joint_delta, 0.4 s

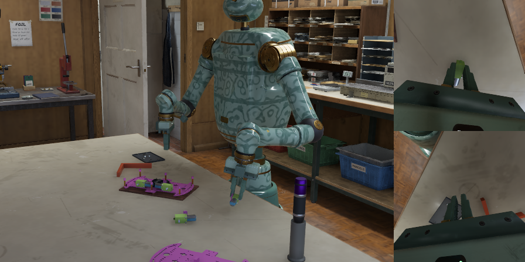R joints 23 19 -39 113 87 -148 145, 363 -133 80, 0 -1 -100, 62 79 -1, 10. L joints -1 37 9 101 79 -110 -100, 372 436 47, 13 -10 -99, -69 70 -16, 18. Torso joints 364. Base. Camera 1241 1715 626, -47 -85 -23, -87 49 1

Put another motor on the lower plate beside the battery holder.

R498499501498494504494501 L503541511553581433578482 T501 B500500500
